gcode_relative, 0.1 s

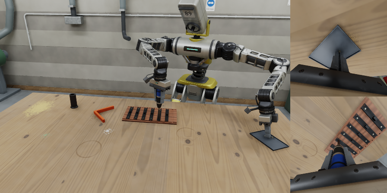R 536 -19 133, -1 1 -100, -26 -97 0, 32. L 400 526 18, 3 25 -97, -99 15 1, 3. Base. Camera 1491 454 623, -79 -46 -40, -51 86 1

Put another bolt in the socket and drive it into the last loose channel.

T1 G91 G1 X0.0 Y0.0 Z0.0 A0.0 B0.0 C0.0 S21.5
T2 G91 G1 X-0.2 Y-1.5 Z-0.7 A-2.2 B0.5 C-0.1 S6.5
